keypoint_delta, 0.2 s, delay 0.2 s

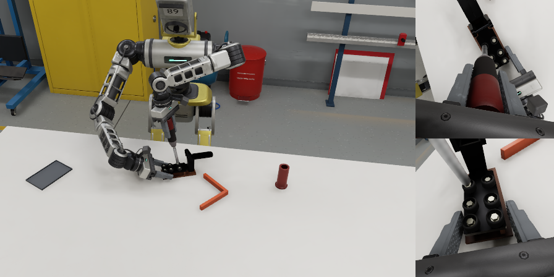R -133 1039 1205, 86 46 22, 24 0 -97, 58. L -121 871 1237, 18 98 -5, -47 4 -88, 33. Base. Camera 1055, 1 59 81, 100 -2 0

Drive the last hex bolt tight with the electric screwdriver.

R500501500502501487495501512 L544498486474501530452505490 B500500500
